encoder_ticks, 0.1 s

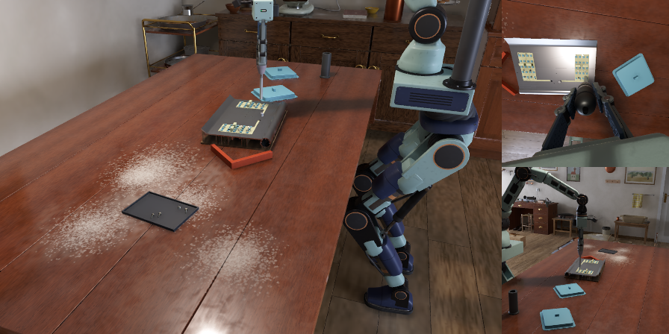R joints 3 28 23 93 -12 61 1, 527 125 204, 1 0 -100, 38 -92 0, 36. Torso joints 305. Base. Camera 100 1425 554, 29 -82 -49, -94 -34 0
2084,2366,2309,3108,1915,2744,2057,36,305,0,0,2048

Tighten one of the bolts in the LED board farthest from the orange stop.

2083,2369,2308,3113,1915,2734,2058,0,305,0,0,2048
